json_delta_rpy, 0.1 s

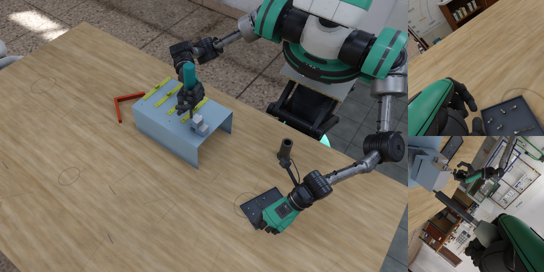R 657 -197 296, 98 16 -12, -18 97 -15, 0, tips 16 49 120, 24 46 124, 5 37 119, -10 39 73, -22 37 71. L 688 145 46, -7 -21 -97, -95 30 0, 3, tips 18 -34 106, 18 -60 108, 6 -44 74, -10 -40 66, -22 -39 59. Base. Camera 1146 260 1013, -50 -38 -78, -60 80 -1

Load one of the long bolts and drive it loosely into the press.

{"right": {"position": {"x": -0.2, "y": 0.2, "z": 1.1}}, "left": {"grip": 0.02}}
